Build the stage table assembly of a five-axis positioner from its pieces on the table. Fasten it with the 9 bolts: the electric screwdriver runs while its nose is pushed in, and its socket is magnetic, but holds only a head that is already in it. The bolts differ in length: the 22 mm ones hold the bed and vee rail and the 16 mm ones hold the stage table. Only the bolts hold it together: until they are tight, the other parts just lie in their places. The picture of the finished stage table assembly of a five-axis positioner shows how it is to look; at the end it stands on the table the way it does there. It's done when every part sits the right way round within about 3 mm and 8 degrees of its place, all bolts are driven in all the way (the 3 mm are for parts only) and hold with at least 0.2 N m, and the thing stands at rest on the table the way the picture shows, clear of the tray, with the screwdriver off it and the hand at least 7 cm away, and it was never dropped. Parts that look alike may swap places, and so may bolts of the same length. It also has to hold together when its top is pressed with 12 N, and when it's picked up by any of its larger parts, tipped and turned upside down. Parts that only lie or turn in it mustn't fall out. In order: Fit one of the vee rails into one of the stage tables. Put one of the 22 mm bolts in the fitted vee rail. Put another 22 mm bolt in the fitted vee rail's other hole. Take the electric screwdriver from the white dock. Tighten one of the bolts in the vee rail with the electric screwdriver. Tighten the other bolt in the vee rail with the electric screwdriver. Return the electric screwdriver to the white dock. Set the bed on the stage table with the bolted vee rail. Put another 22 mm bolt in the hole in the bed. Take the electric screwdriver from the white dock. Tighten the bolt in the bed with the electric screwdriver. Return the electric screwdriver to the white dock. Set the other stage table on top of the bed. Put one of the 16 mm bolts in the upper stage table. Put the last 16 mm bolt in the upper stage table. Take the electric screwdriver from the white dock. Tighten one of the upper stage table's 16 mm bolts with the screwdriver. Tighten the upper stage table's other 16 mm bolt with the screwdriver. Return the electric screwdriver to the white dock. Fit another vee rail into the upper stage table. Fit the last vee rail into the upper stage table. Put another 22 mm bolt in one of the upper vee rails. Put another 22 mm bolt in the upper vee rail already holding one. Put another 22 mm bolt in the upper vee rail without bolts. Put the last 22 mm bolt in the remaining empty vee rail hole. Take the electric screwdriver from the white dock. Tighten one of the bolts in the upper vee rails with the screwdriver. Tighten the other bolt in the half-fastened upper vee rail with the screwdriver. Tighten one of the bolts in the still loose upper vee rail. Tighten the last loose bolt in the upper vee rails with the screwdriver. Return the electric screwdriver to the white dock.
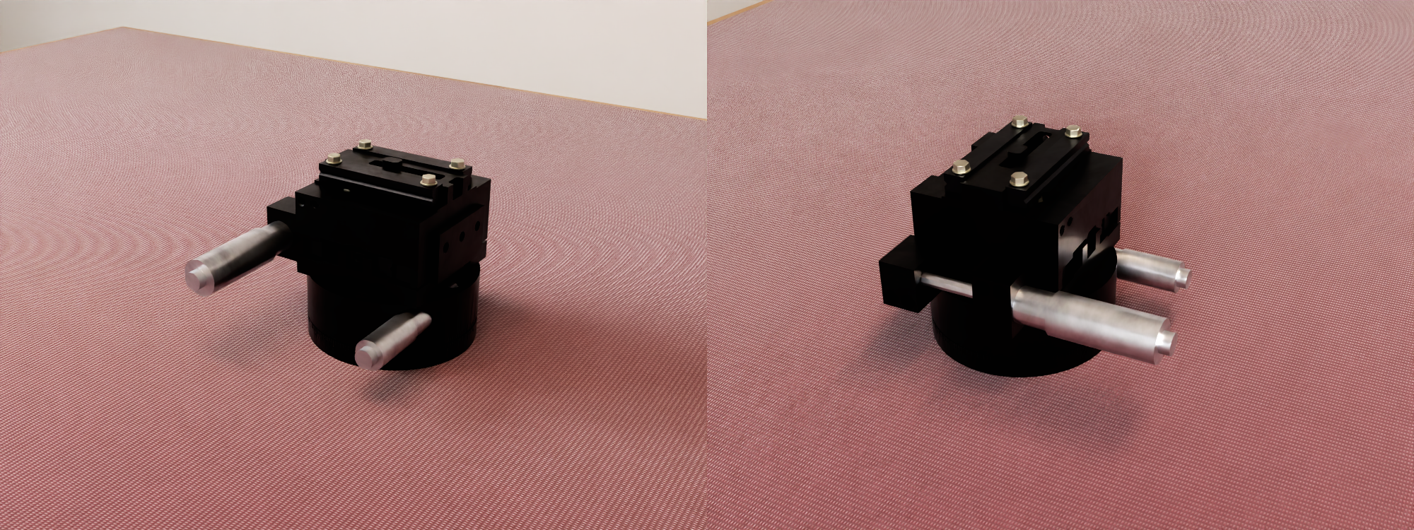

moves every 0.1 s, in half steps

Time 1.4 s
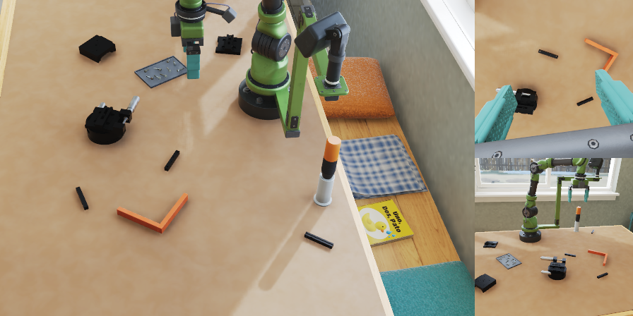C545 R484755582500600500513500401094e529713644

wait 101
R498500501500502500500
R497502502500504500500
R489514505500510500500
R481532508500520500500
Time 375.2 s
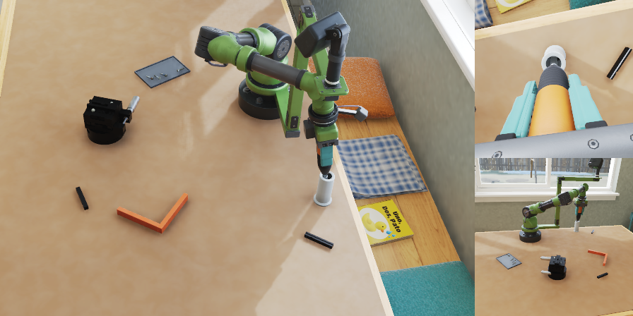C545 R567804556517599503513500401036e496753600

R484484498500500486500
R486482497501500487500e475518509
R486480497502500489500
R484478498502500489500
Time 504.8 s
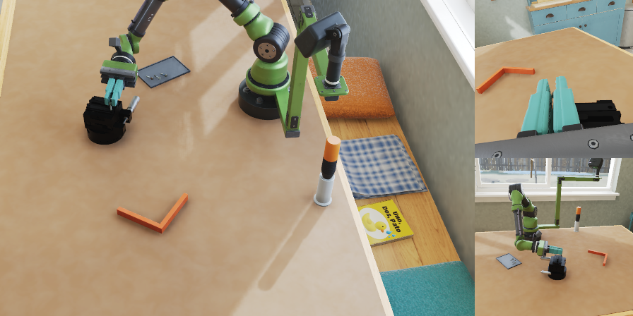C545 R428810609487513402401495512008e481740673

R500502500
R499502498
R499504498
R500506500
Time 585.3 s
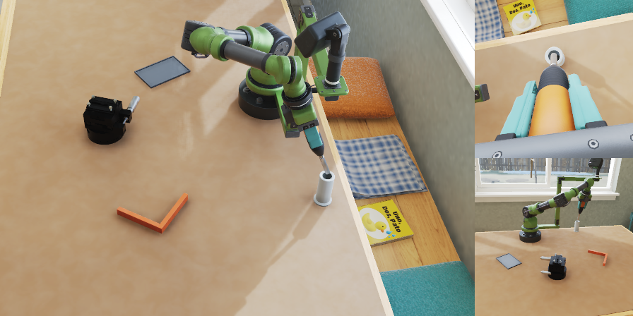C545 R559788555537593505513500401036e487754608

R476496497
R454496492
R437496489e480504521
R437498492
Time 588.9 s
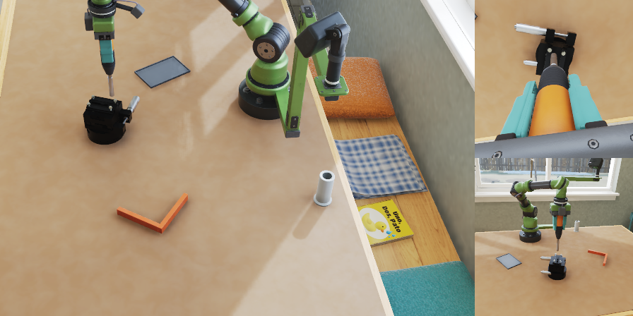C545 R429778617500600500513500401036e481739672

R497512507
hold
R500500500
hold
hold
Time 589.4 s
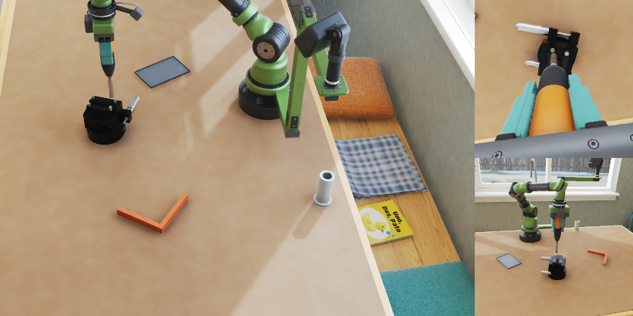C545 R428780618500600500513500401036e481740673

hold
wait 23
R503500501
R506504501
R508506502
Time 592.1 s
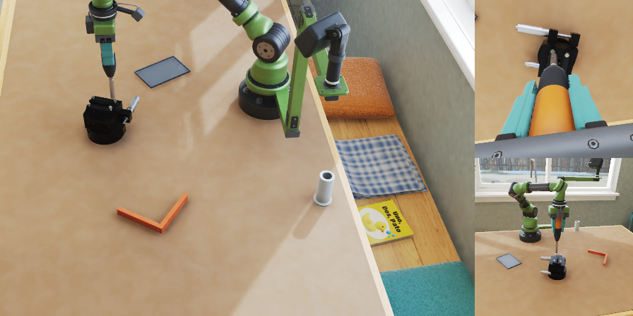C545 R429781618500600500513500401036e481740674

R509506503
R507506503
R503504501
R500504500
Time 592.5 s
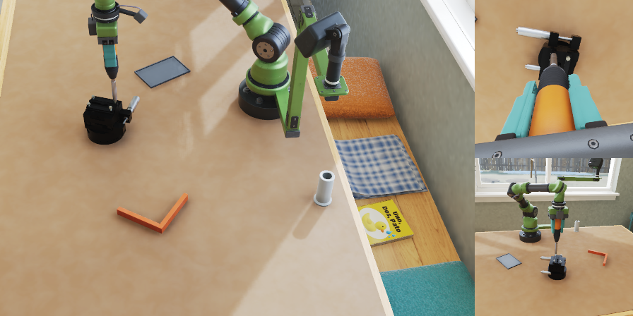C545 R430782618500600500513500401036e481740675

R500504500
R498506501
R500508500
R500510500
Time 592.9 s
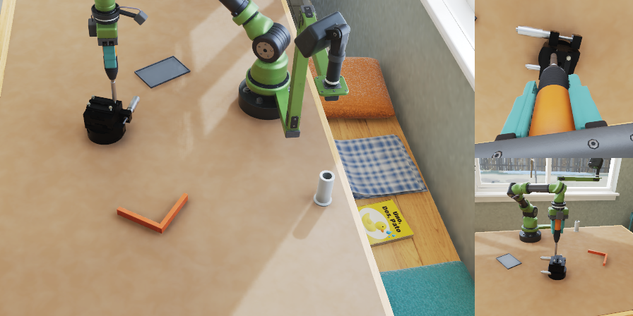C545 R430783618499600500513500401036e481740676

hold
hold
hold
R499506498
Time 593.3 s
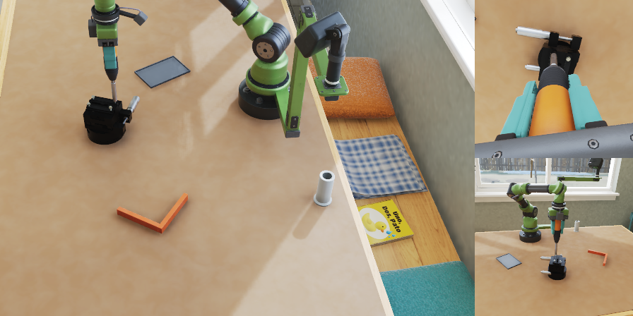C545 R430783618500600500513500401036e481741676

R500504500
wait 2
R500504500
R500506500
R500510500
R500512500
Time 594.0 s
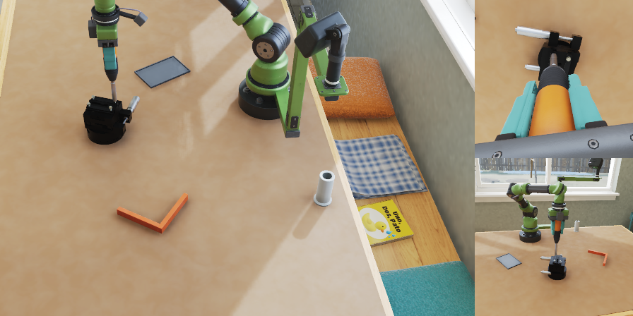C545 R430784618500600500513500401036e481741676

hold
R500510500
hold
hold
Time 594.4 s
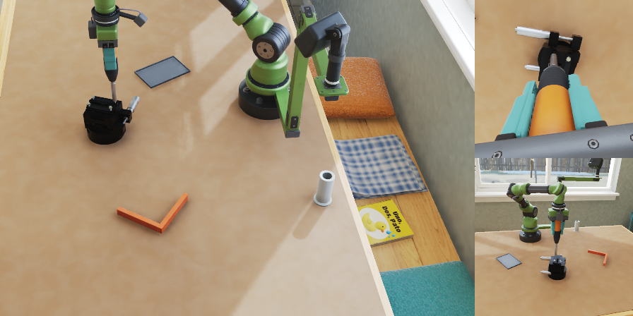C545 R430784618500600500513500401036e480741676

hold
hold
hold
R500510500
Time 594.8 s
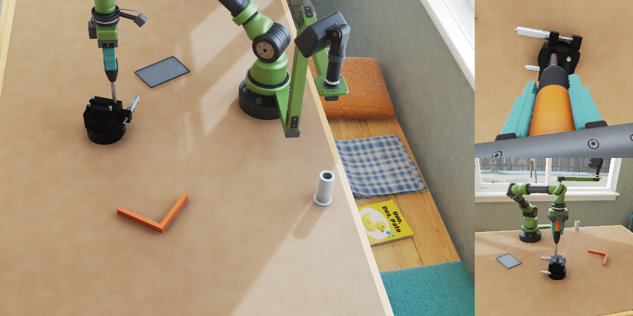C545 R430784618500600500513500401036e480741676

hold
hold
R500510500e493512507
hold
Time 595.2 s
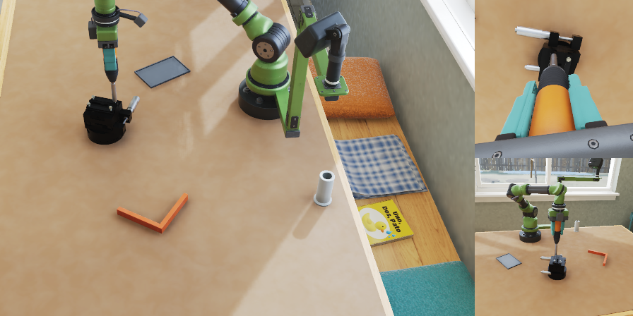C545 R430785618500600500513500401036e480742676

hold
R498510501
hold
R500510500
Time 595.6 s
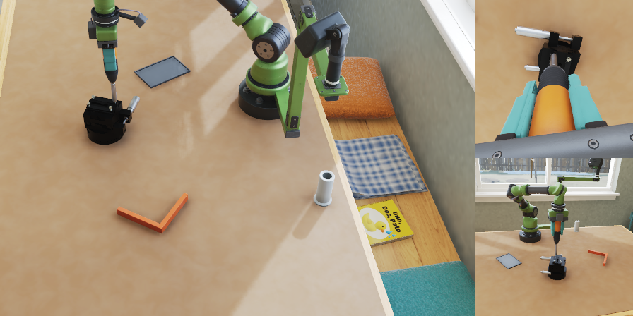C545 R430785618500600500513500401036e480742676

hold
R500510500
hold
hold
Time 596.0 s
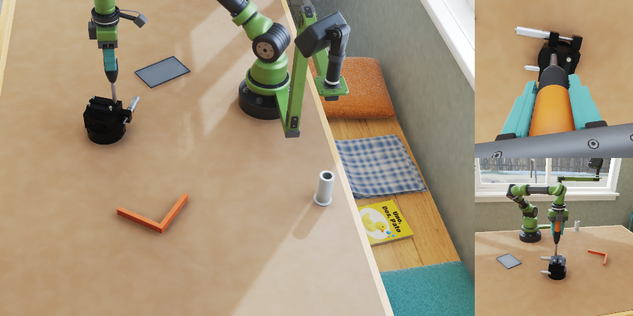C545 R430785618500600500513500401036e480742676

R500510500
hold
hold
hold
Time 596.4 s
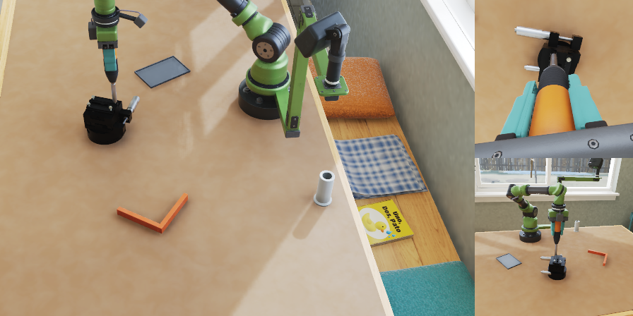C545 R430785618500600500513500401036e480742677

hold
hold
R500510500
hold
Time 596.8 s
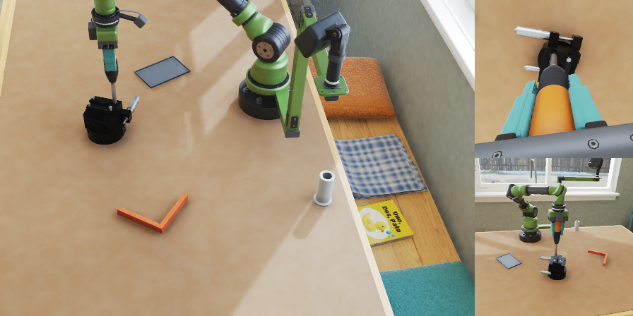C545 R430785618500600500513500401036e480742677

hold
hold
R498510501
hold
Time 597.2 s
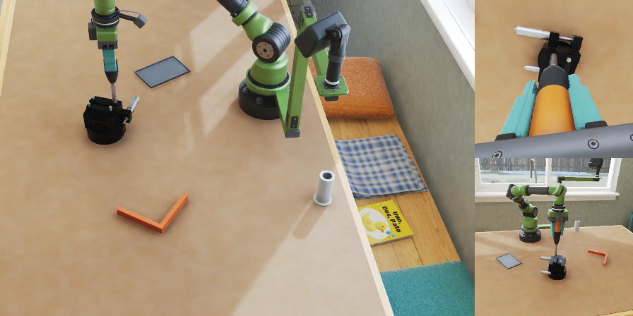C545 R430785618500600500513500401036e480742677

hold
hold
hold
hold
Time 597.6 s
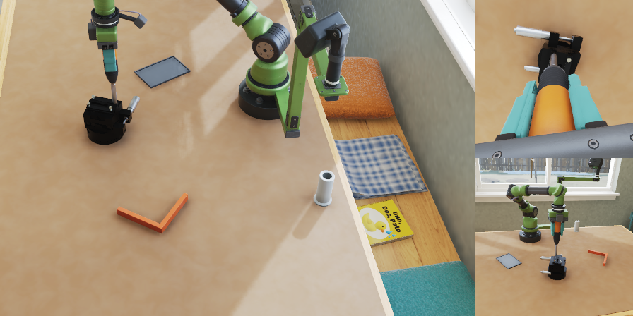C545 R430786618500600500513500401036e479742677

hold
hold
hold
hold
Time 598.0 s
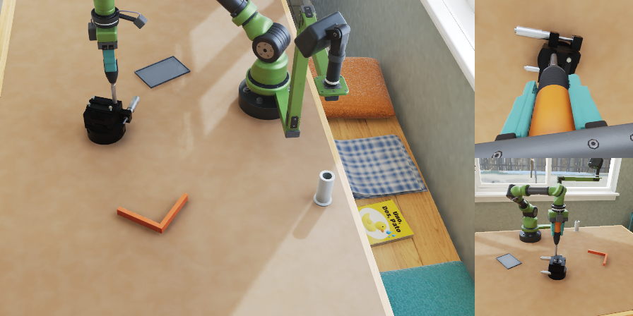C545 R430786618500600500513500401036e479743677

R500508500
hold
hold
hold
